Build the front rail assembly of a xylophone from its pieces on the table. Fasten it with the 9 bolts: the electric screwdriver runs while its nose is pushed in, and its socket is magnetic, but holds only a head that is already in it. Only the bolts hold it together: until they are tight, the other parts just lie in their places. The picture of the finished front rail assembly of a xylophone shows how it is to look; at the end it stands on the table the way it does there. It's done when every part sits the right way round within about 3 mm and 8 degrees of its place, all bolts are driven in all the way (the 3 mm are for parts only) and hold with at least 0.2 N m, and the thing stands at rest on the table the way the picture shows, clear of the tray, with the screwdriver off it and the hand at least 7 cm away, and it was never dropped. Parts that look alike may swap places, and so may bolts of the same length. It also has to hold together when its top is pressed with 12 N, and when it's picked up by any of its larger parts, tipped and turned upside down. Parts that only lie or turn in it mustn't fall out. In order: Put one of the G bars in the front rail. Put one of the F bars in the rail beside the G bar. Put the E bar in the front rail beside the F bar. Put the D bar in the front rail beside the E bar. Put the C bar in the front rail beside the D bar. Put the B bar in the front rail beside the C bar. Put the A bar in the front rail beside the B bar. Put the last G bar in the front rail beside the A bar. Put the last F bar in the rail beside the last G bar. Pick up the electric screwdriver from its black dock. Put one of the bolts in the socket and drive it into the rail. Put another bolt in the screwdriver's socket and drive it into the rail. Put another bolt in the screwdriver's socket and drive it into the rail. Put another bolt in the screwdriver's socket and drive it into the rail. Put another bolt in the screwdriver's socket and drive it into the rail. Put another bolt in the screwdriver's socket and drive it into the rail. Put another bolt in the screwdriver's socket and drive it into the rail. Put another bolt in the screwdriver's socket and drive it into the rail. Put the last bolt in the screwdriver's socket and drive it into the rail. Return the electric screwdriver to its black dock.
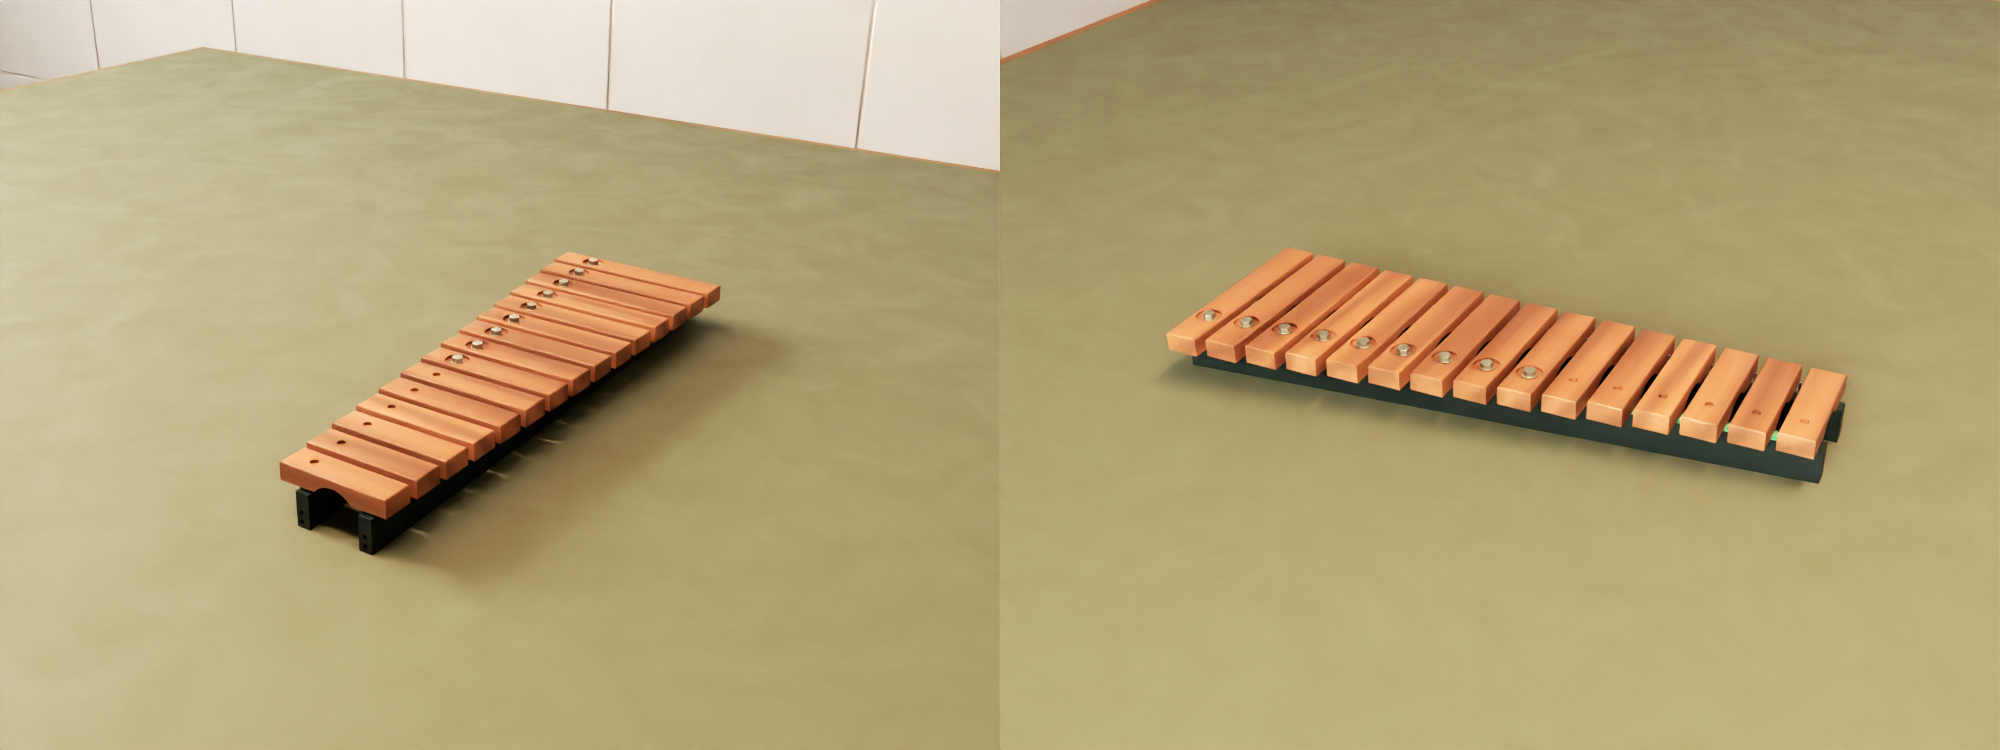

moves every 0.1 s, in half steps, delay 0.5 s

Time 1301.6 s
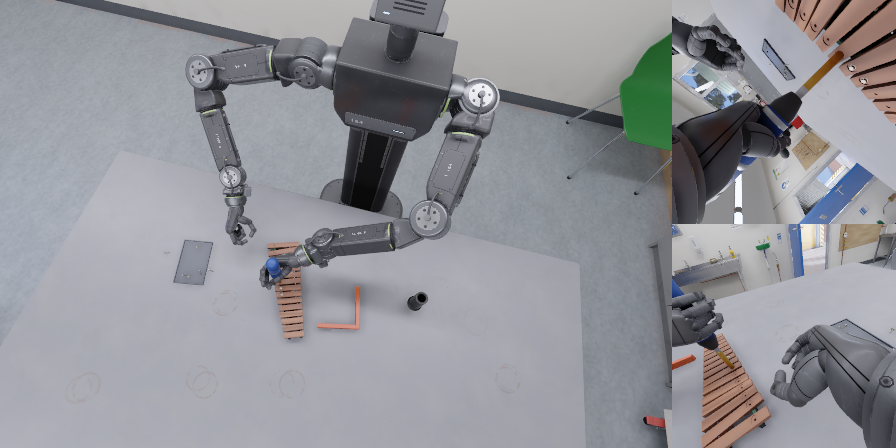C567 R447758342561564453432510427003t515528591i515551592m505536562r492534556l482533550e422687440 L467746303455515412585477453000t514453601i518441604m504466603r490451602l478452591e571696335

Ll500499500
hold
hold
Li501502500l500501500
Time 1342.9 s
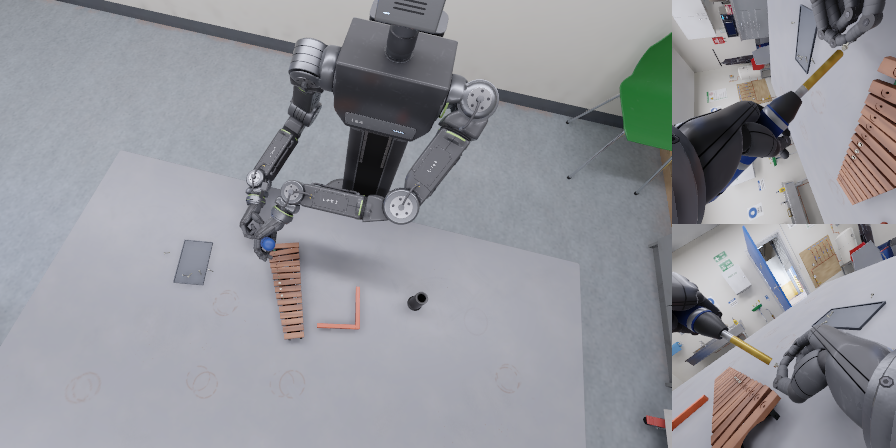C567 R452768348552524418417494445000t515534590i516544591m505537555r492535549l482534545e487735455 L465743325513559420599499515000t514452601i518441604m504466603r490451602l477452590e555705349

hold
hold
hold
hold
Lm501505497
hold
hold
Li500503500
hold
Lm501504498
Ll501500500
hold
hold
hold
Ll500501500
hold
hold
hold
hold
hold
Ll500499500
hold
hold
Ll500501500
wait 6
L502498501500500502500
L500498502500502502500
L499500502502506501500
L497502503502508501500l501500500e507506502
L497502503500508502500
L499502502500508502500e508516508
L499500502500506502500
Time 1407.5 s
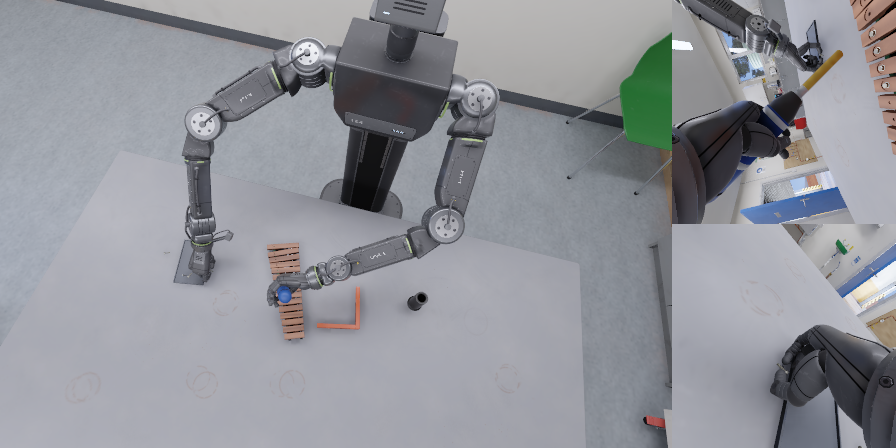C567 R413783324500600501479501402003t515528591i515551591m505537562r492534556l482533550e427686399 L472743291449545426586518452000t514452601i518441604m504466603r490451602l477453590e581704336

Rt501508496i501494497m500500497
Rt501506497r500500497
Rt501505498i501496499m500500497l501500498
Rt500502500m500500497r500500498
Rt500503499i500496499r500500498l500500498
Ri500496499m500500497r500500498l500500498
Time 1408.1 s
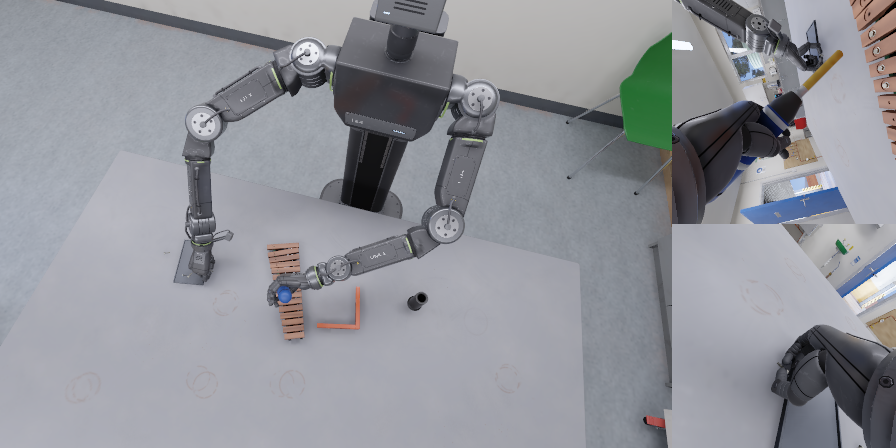C567 R412784324500600501479501402000t515531589i516548590m505537561r492534555l482533549e427687399 L472743291449545426586518452000t514452601i518441604m504466603r490451602l477453590e581704336

Rt500503500i500497500r500500498
Rt500501500i500499500m500500498r500500498l500500498
Rm500501498
Rt500499500i500500501m500501500r499501499l500501499
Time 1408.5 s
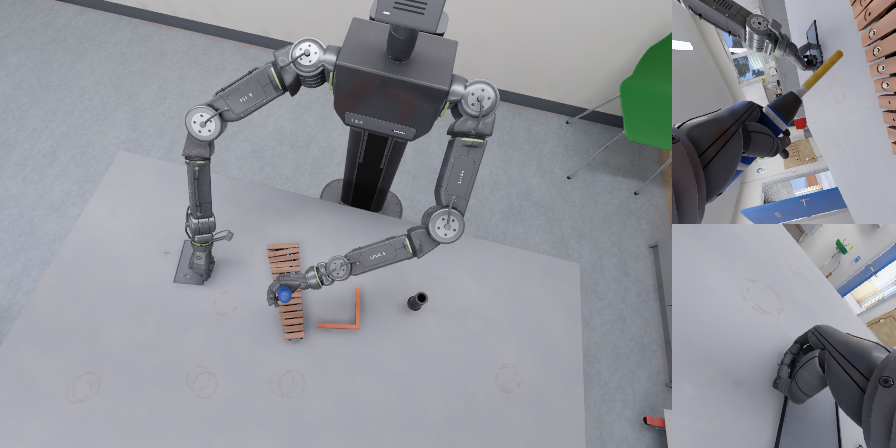C567 R412784324500600501479501402000t515534588i516546589m506537557r492534552l483533547e427687399 L472743291449545426586518452000t514452601i518441604m504466603r490451602l477453590e581704336

Rt500499501i500501501m500500502r499502500l500501501
Rt500498501m500499503r500501502
Rt500499501m500499504l500500502
Rr500500503l500499502
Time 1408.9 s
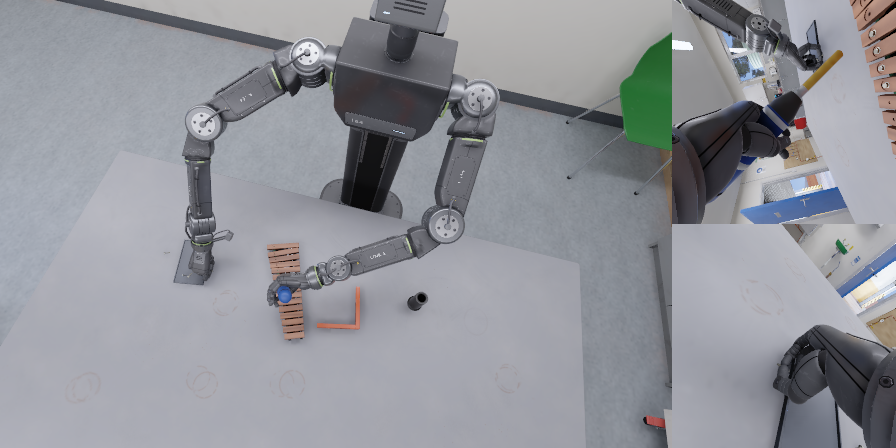C567 R412784324500600501479501402000t515534589i516546590m506537555r492533550l483533545e427687399 L472743291449545426586518452000t514452601i518441604m504466603r490451602l477453590e581704336

Rt500499501m500500503l500499502
Rr500500502l500499502
Rm500500502
Rt500502499i500499500
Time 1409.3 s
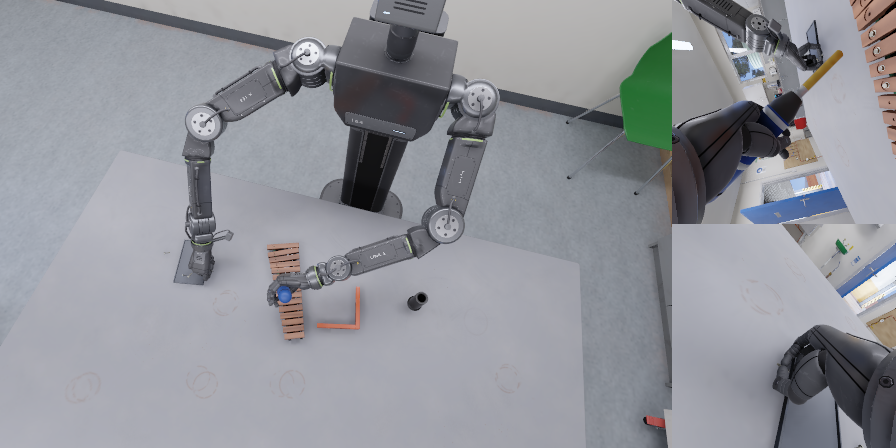C567 R412784324500600501479501402000t515533589i516546590m506537556r492535550l482534545e427687399 L472743291449545426586518452000t514452601i518441604m504466603r490451602l477453590e581704336

Rt500503499i500498500m500500498r500500498l500501499
Rl501501498
hold
Rm500500497r500500498l500500498
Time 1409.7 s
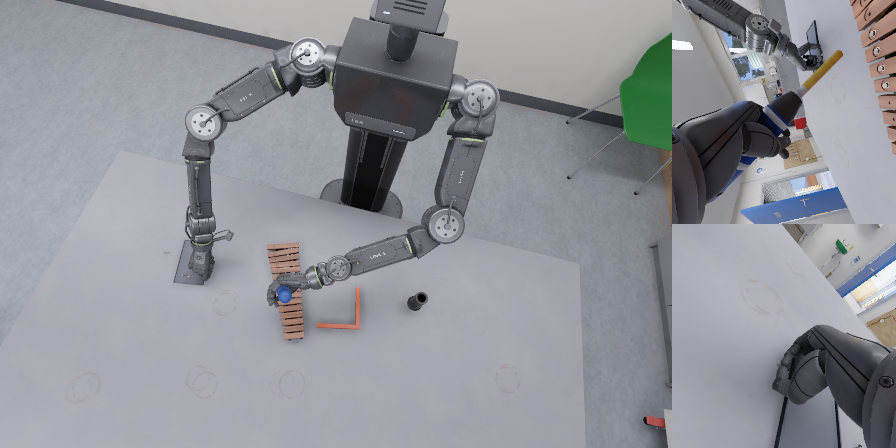C567 R412784324500600501479501402000t515533590i516546590m506537559r492535553l482533548e427687399 L472743291449545426586518452000t514452601i518441604m504466603r490451602l477453590e581704336

hold
Rr500501498
Ri500498499l500501499
hold
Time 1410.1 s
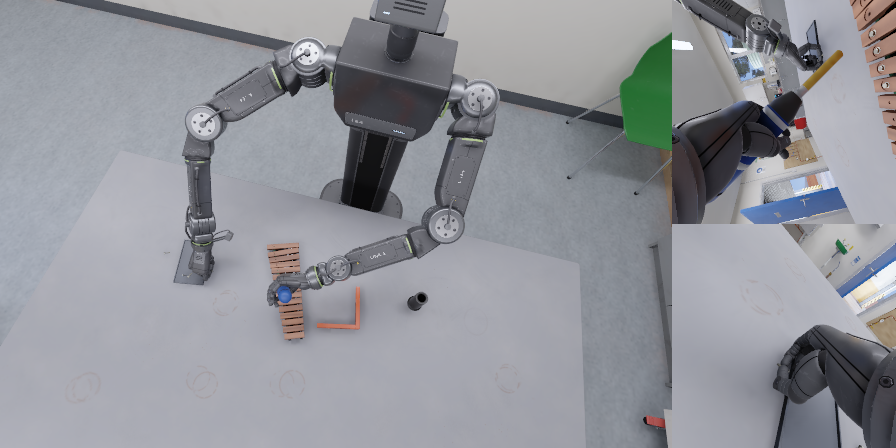C567 R412783324500600501479501402000t515534589i516545590m506537558r492535552l482533547e427687399 L472743291449545426586518452000t514452601i518441604m504466603r490451602l477453590e581704336

Rm500501499
hold
hold
hold
hold
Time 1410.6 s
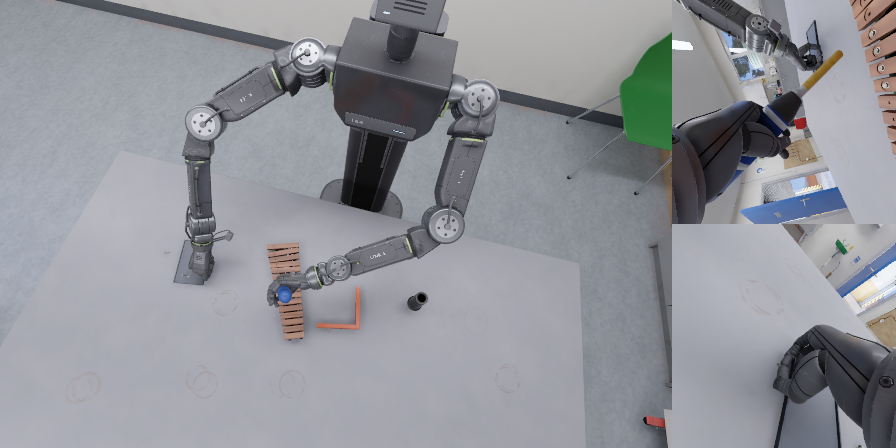C567 R412783324500600501479501402000t515534589i516545590m506537556r492535549l482534545e427687399 L472743291449545426586518452000t514452601i518441604m504466603r490451602l477453590e581704336

hold
hold
Lt499488494
hold
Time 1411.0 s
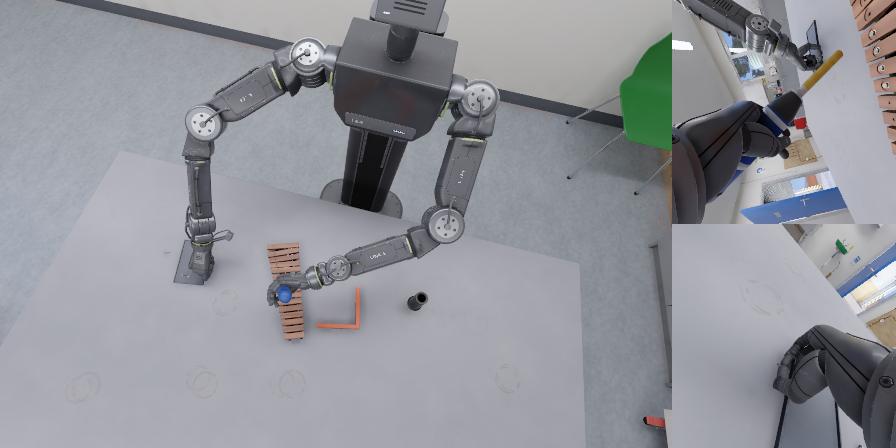C567 R412784324500600501479501402000t515534589i516545590m506538555r492535549l482534545e427687399 L472743291449545426586518452000t514452601i518441604m504466603r490451602l477453590e581704336

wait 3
R505500503
R507500504501498506500
R509498504504498515500
R507496504504500524500
R507492502506500530500
R504490501506500531500
R504486501507500533500 Lt500488494
R506482500507500535500
R509478502506500540500
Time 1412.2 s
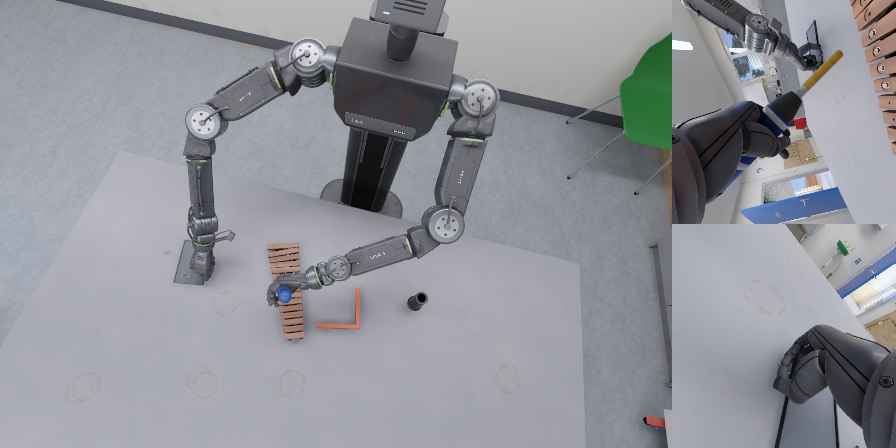C567 R413783324495600502480501402000t515534589i516545590m506538555r492535549l482534545e427688400 L472743291449545426586518452000t514452601i518441604m504466603r490451602l477453590e581704336

R512476507506490538500
R517476516503480534500
R521480524503468526500
R523488531501462518500
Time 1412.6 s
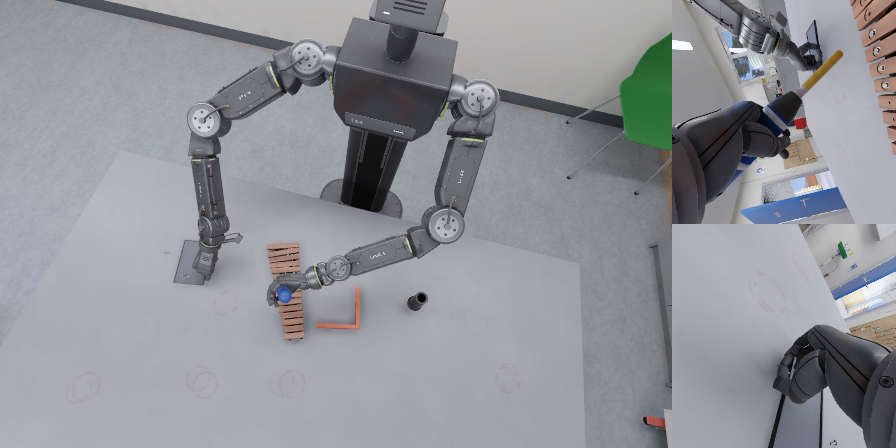C567 R413782324477597506480501402000t515534589i516545590m506538555r492535549l482534545e427691404 L472743291449545426586518452000t514452601i518441604m504466603r490451602l477453590e581704336

R521492534501456510500
R522494536501454506500
R522496536500454502500
R522496536500454500500
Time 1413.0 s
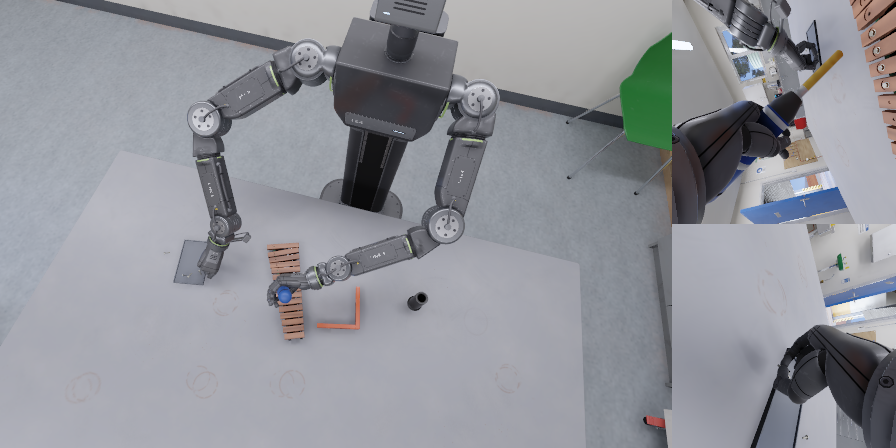C567 R414778326456590506487500401000t515534589i516545590m506538555r492535549l482534545e426692405 L472743291449545426586518452000t514452601i518441604m504466603r490451602l477453590e581704336

R522498536500454500500
R520498536500454500500
R519498534500454498500
R519498534500454498500
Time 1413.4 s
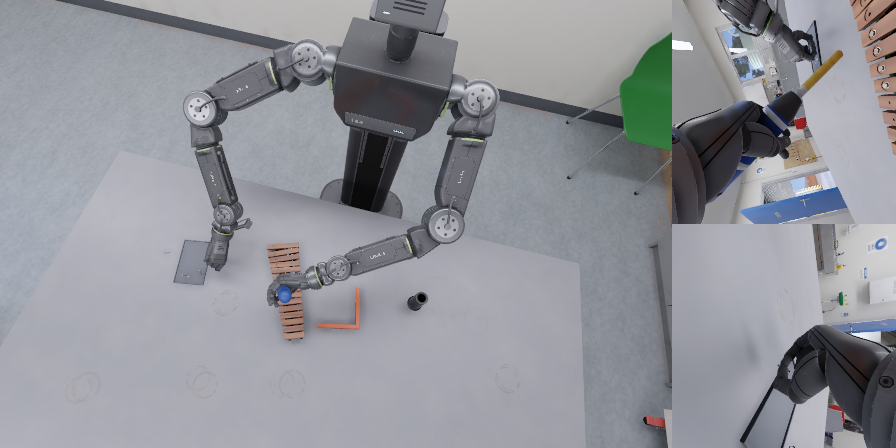C567 R417777331450586494512501401000t515534589i516545590m506538555r492535549l482534545e424690412 L472743291449545426586518452000t514452601i518441604m504466603r490451602l477453590e581704336

R519498534500454498500
R519498534500454500500
R519496534500454500500i500498499
R519496534500454500500
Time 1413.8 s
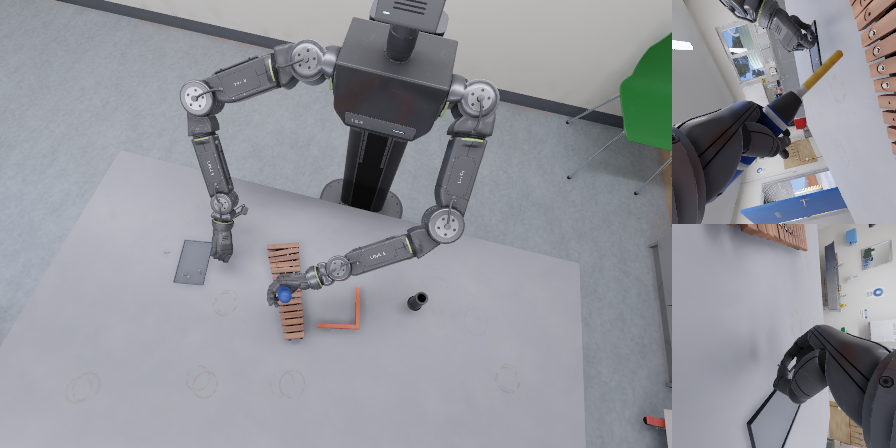C567 R420777335452586482536501407000t515534589i516545590m506538555r492535549l482534545e421687418 L472743291449545426586518452000t514452601i518441604m504466603r490451602l477453590e581704336

R519494534500454500500
R519496534500454500500
R519496534500454500500
R519498534500454498500
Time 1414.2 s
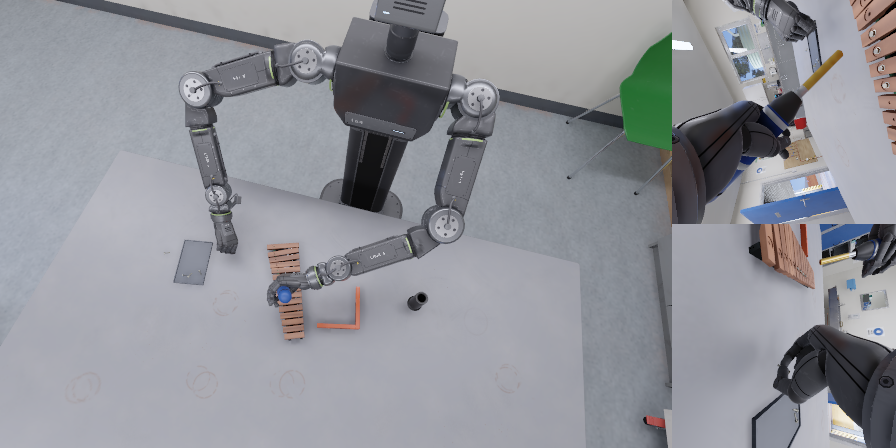C567 R424776341460586468563500422000t515534589i516545590m506538555r492535549l482534545e420685424 L472743291449545426586518452000t514452601i518441604m504466603r490451602l477453590e581704336

R519498534501454498500
R517500535502454500500
R519498532500454500500
R519500532500456500500
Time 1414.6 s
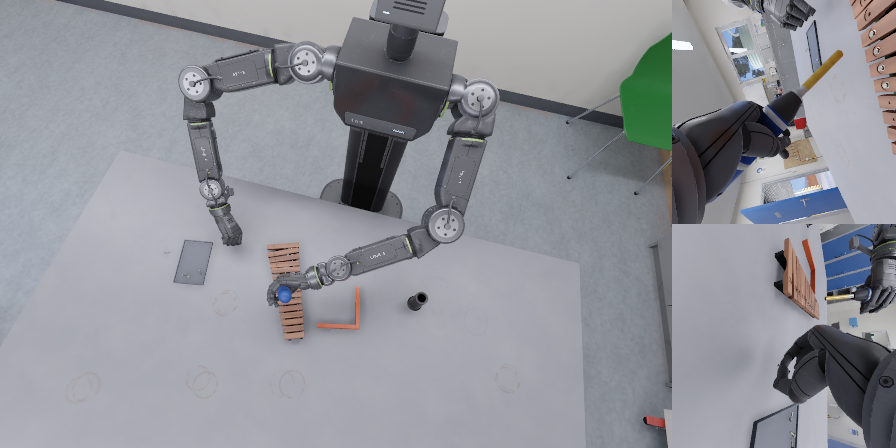C567 R427776346469586460579500439000t515534589i516545590m506538555r492535549l482534545e420684428 L472743291449545426586518452000t514452601i518441604m504466603r490451602l477453590e581704336

R519502532504456499500
R518504530510458499500
R514510523520464499500
R510516514531474498500
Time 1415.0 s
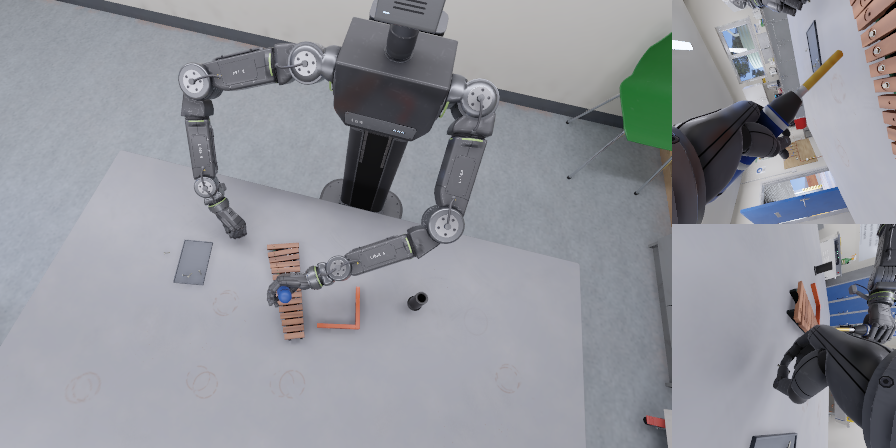C567 R431776352483586453594500467000t515534589i516545590m506538555r492535549l482534545e420684430 L472743291449545426586518452000t514452601i518441604m504466603r490451602l477453590e581704336

R505522505539486498500i500497499
R502524500543494499500
R501520498546498501500t500502500
R501514496548500502500
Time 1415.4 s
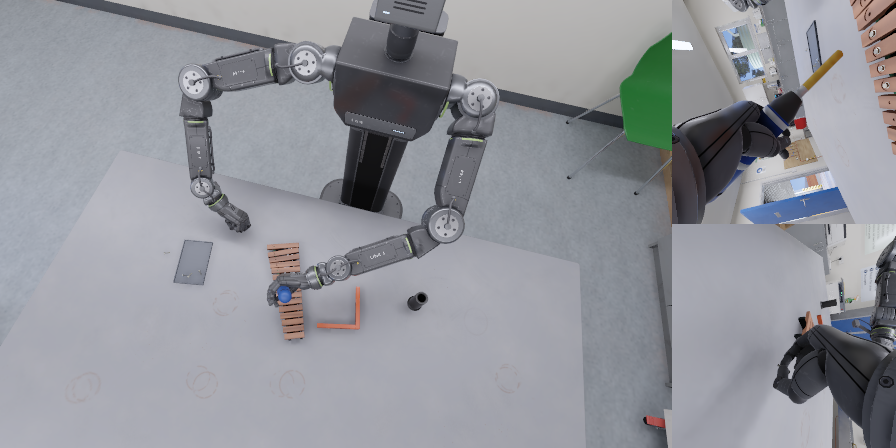C567 R434777357496588452600500492000t515534589i516545590m506538555r492535549l482534545e420684429 L472743291449545426586518452000t514452601i518441604m504466603r490451602l477453590e581704336

R501506496542500504500
R503502495536500503500
R503500497523500502500t500501499i500499499
Rt500499500i500501500
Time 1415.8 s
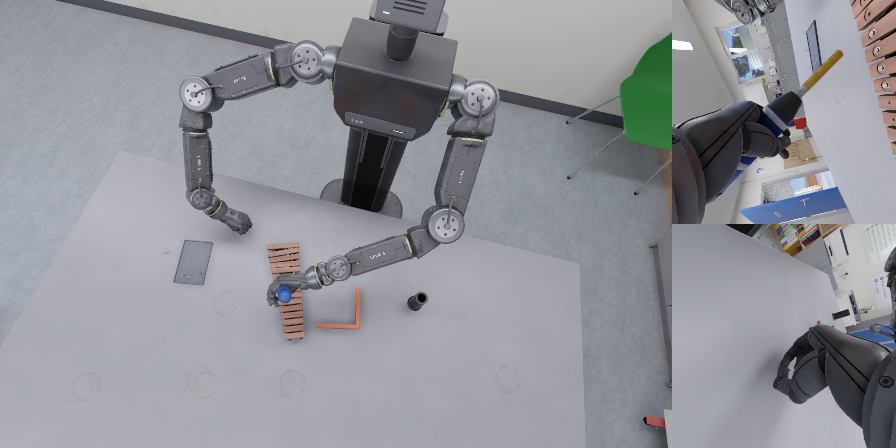C567 R435780359501595469600500501000t515534589i516544591m506538555r492535549l482534545e421686421 L472743291449545426586518452000t514452601i518441604m504466603r490451602l477453590e581704336

R502498501t500498500
Ri500502500
Rm500500501r500500501l500500501
Rt500498500i499502500m500499504r500500502
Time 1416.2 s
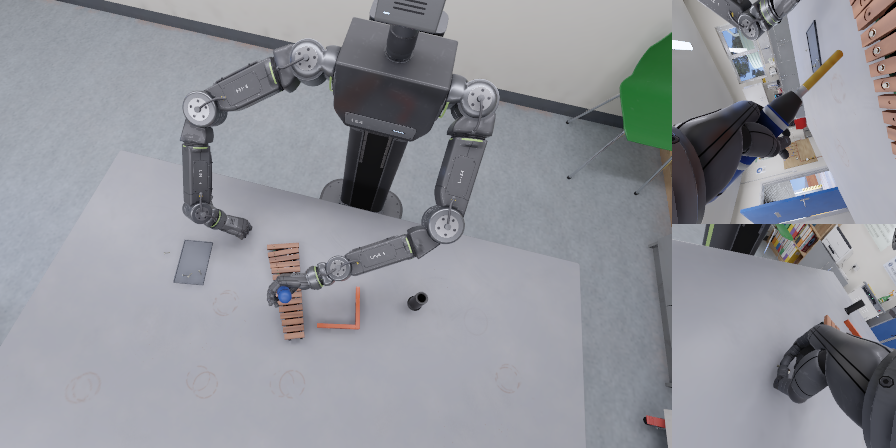C567 R435783359500600496600500501000t515535590i516544591m506538555r492535549l482534545e423689411 L472743291449545426586518452000t514452601i518441604m504466603r490451602l477453590e581704336

Rt500496501i499504501m500500505r500500503
Rm500500505l501498503
hold
Rr500500502l500499503
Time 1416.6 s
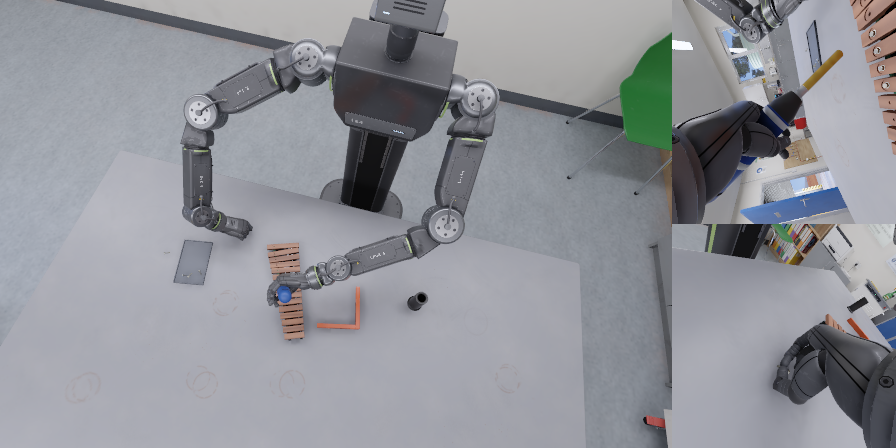C567 R434783359500600500600500501000t514533590i516545591m506538555r492535549l482534545e424690409 L472743291449545426586518452000t514452601i518441604m504466603r490451602l477453590e581704336

R502496501t500498500i500501500m499500501
R502492501i500501500m499500501
R504478501r500499501l500500501
R504462501m500500501r500498502
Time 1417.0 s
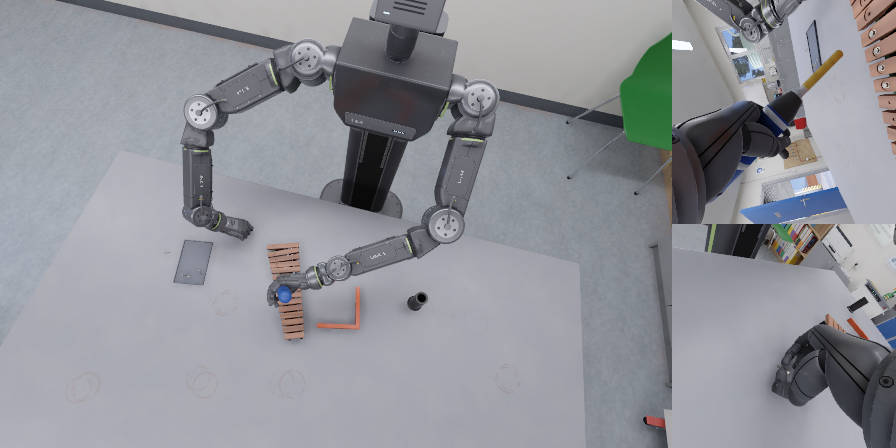C567 R435783359500600500600500501001t514530591i515550592m506537560r492535552l482533547e424690409 L472743291449545426586518452000t514452601i518441604m504466603r490451602l477453590e581704336

R505450503
R503444503
R503456503
hold
hold
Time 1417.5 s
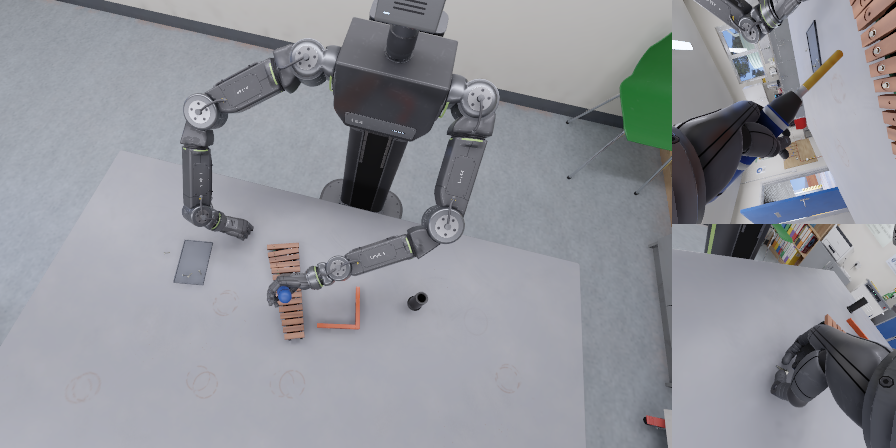C567 R435782359499600500600501501004t514528591i515551592m505537561r492535554l482533549e424689409 L472743291449545426586518452000t514452601i518441604m504466603r490451602l477453590e581704336

hold
hold
hold
hold
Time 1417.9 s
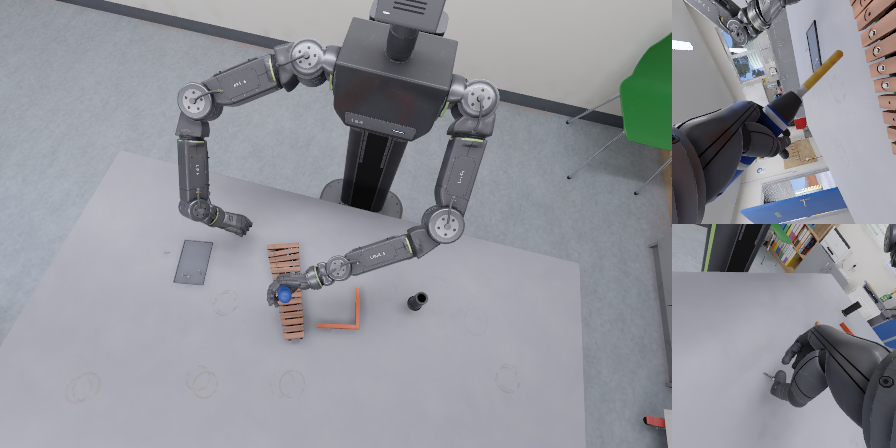C567 R435774359499600499600501501004t514527591i515551592m505537562r492533556l482533550e421684413 L472743291449544426586518452000t514452601i518441604m504466603r490451602l477453590e581704336

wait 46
R504496499498502499500 L506496500
R511496485495506497500 L521496495505494503500
R522496465489512497500 L542494485510486508500
R538496439482520494500 L564494475513478511500
R553494416475526492500 L577492470516474514500
R557490399470532489500 L583492468519472516500
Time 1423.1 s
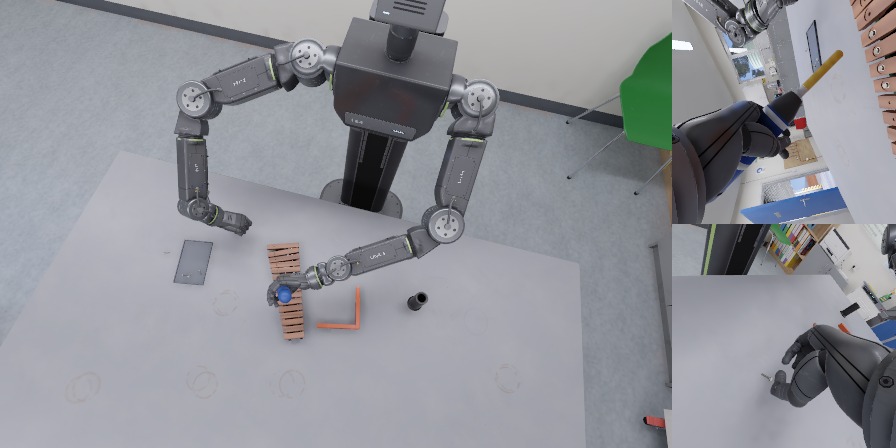C567 R435773359500600500600500501004t514527591i515551592m505537562r492533556l482533550e421684413 L472743291449545426586518452000t514452601i518441604m504466603r490451602l477453590e581704336

R557486392470534489500 L583492468519472516500
R553482393472538487500 L583492468519472516500
R550480396474540486500 L585492468517470516500
R549478401476542486500 L585494468517470516500
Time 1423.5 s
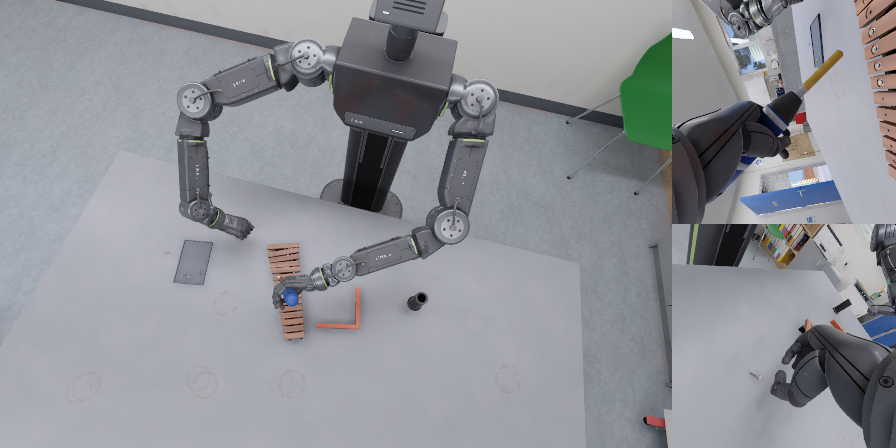C567 R438773353502600494600498495004t514527591i515551592m505537562r492533556l482533550e422684412 L478742289453546425588523459000t514452601i518441604m504466603r490451602l477453590e586706337

R546476406478542487500 L585496468517470516500e548524525
R543474410480542487500 L587496467519470516500
R538474416482542488500 L585496468519472516500
R533476421484544487500 L577494470516474514500
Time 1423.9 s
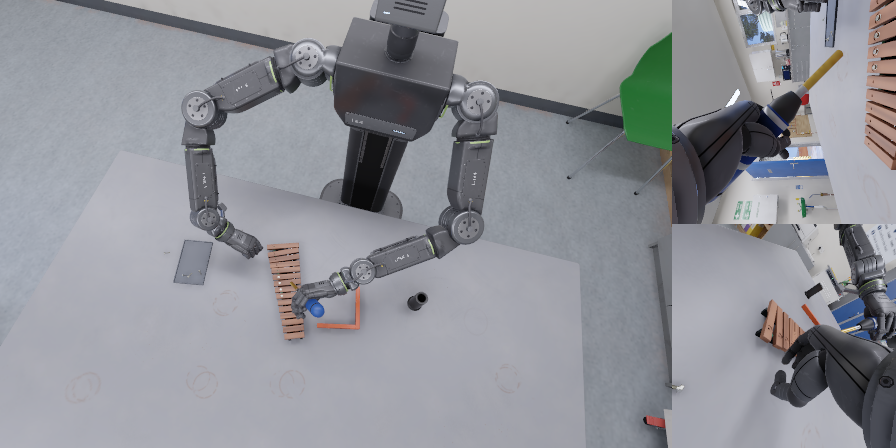C567 R447771335505597478597489477004t514527591i515551592m505537562r492533556l482533550e424688408 L492742283461550423591535477000t514452601i518441604m504466603r490451602l477453590e597711340

R533478426486546487500 L563492473514478513500
R528482431490546486500 L543494483508484508500
R525482436492546485500
R522486443496546485500
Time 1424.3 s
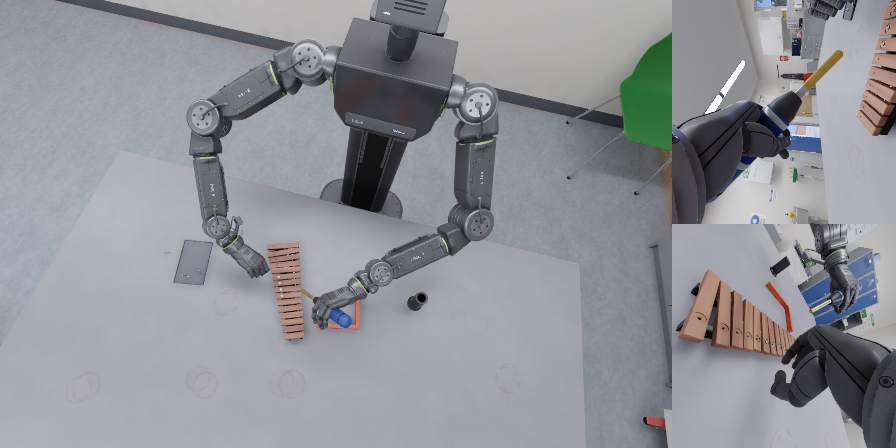C567 R455767318506593465587478456004t514527591i515551592m505537562r492533556l482533550e427692404 L507741277469555422589545497000t514452601i518441604m504466603r490451602l477453590e607715344

R524488450498546486500
R524490457502546485500
R524492465505546486500
R522498472507544486500
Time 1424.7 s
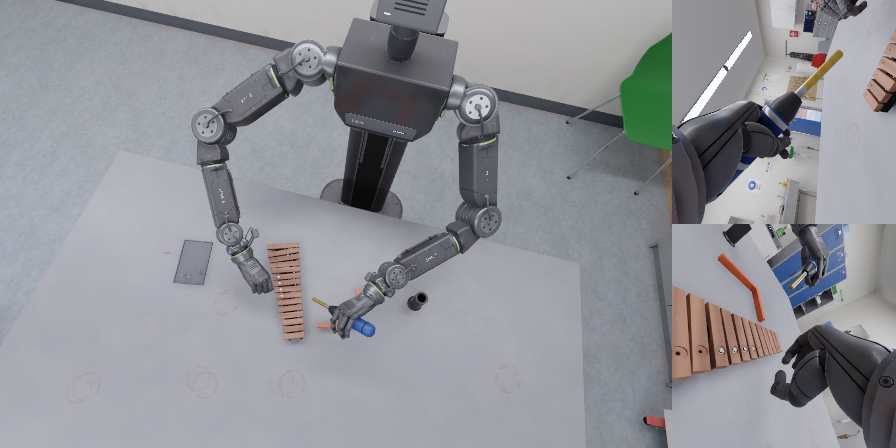C567 R460764304503590457571467437004t514527591i515551592m505537562r492533556l482533550e430695399 L518741272475560424585552513000t514452601i518441604m504466603r490451602l477453590e612717347

R521502478511544487500
R521508486514544488500
R523512492518542489500
R527516499520540489500
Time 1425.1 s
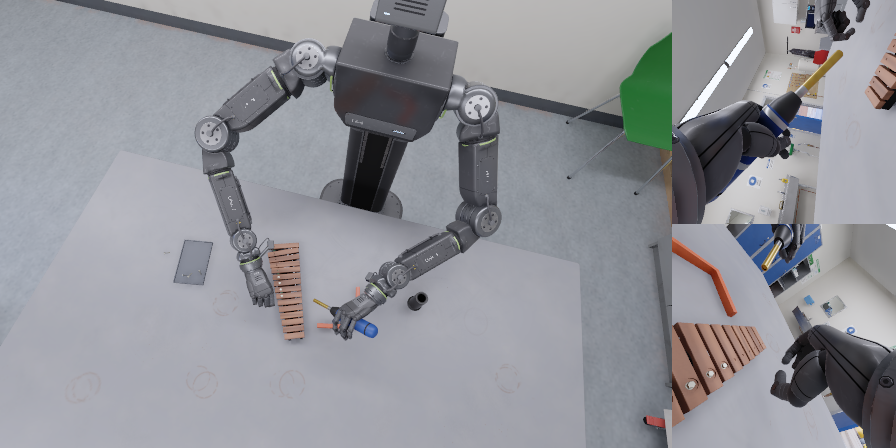C567 R464762294500590456548461421004t514527591i515551592m505537562r492533556l482533550e433694393 L519741272476560424584552514000t514452601i518441604m504466603r490451602l477453590e612717348

R530516505522540488500e533482452
R532518512526538489500
R531518517529538491500
R535520524530536490500
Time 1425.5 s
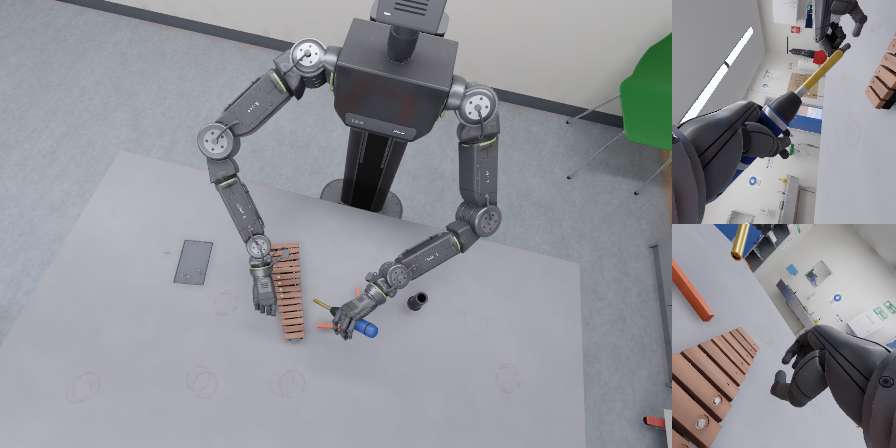C567 R467763290497592462522463410004t514527591i515551592m505537562r492533556l482533550e436690385 L519741272476560423584552514000t514452601i518441604m504466603r490451602l477453590e612717348

R537520530531532492500
R537518532529528493500
R532514529525522494500
R522508521517514496500
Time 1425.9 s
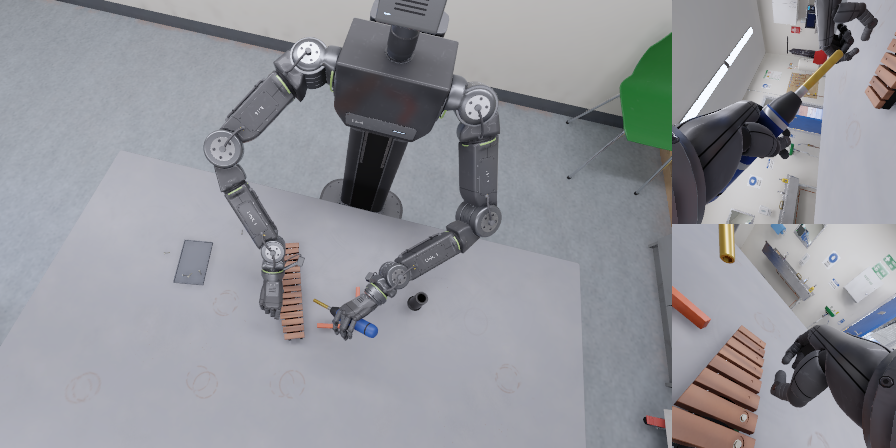C567 R472766290496597475497475403004t514527591i515551592m505537562r492533556l482533550e441687377 L519741272476560423584552514000t514452601i518441604m504466603r490451602l477453590e612717348

hold
hold
hold
hold
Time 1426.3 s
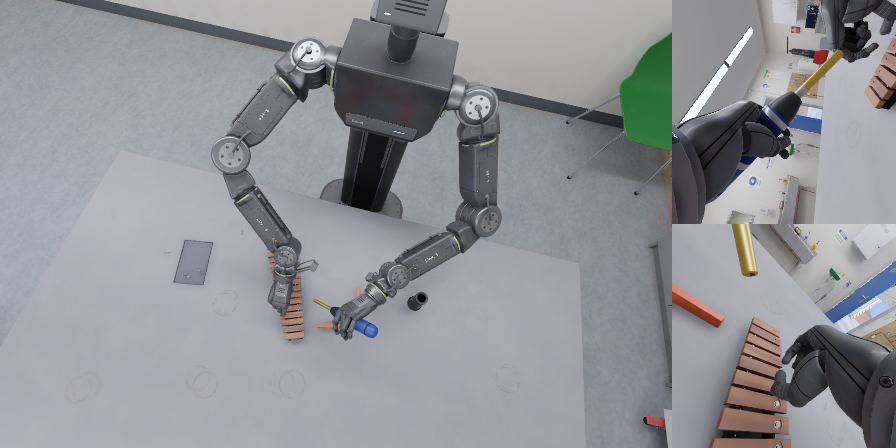C567 R478770295498600493477493403004t514527591i515551592m505537562r492533556l482533550e446686372 L519741272476560423584552514000t514452601i518441604m504466603r490451602l477453590e612717348

hold
hold
hold
hold
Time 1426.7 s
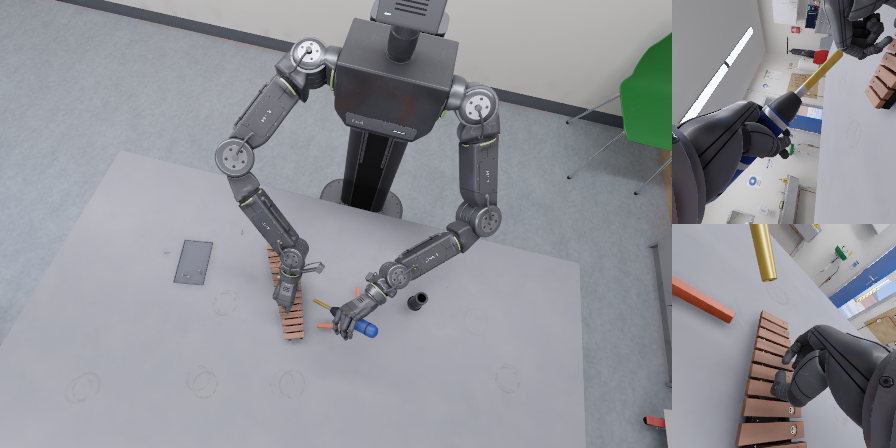C567 R480771298500600501471501404004t514527591i515551592m505537562r492533556l482533550e448686371 L519741272476560423584552514000t514452601i518441604m504466603r490451602l477453590e612717348

hold
B500500499
B499501493
B498503481
B497506468
B496508455
R501498504 B495509444
B495511435
B494512429
